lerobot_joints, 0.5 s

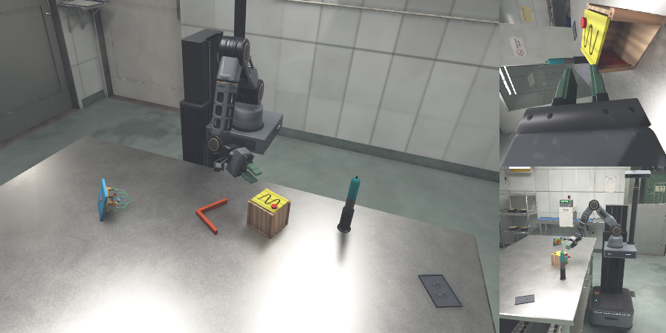R joints 86 37 123 109 66 91, 248 -432 151, 88 -36 -29, -38 -18 -91, 25. Torso joints 480. Base. Camera 568 -1441 872, -27 80 -54, 94 35 5
{"j1.pos": 86.3, "j2.pos": 37.2, "j3.pos": 123.3, "j4.pos": 109.0, "j5.pos": 65.6, "j6.pos": 91.4, "grip.pos": 27, "t1.pos": 480.0, "forward.pos": 0.0, "left.pos": 0.0, "turn_left.pos": 0.0}

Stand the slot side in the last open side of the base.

{"j1.pos": 84.2, "j2.pos": 46.8, "j3.pos": 125.8, "j4.pos": 129.2, "j5.pos": 81.0, "j6.pos": 90.0, "grip.pos": 27, "t1.pos": 480.0, "forward.pos": 0.0, "left.pos": 0.0, "turn_left.pos": 0.0}
